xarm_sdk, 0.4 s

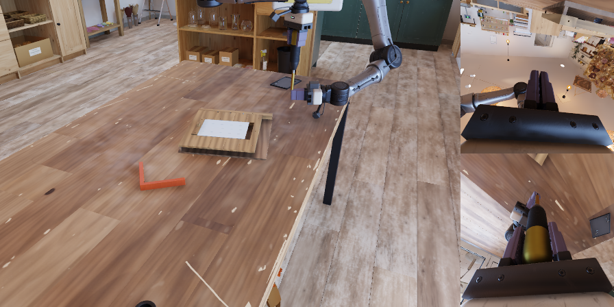R 426 -51 309, 1 0 -100, -75 -67 -1, 36. L 427 -41 105, 0 -100 -6, 100 0 0, 1. Base. Camera 1817 -129 650, -85 -10 -51, -12 99 0
right.set_servo_cartesian([425.6, -50.7, 308.7, -179.7, -0.5, -48.3])
right.set_gripper_position(322)
left.set_servo_cartesian([427.2, -41.4, 104.9, 175.5, 86.7, 85.8])
left.set_gripper_position(13)
base.move(0.0, 0.0, 0.0)

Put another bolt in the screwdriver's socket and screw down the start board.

right.set_servo_cartesian([425.5, -50.7, 310.7, -179.5, -0.5, -48.3])
right.set_gripper_position(3)
left.set_servo_cartesian([427.2, -41.4, 103.8, 175.3, 86.8, 85.5])
left.set_gripper_position(122)
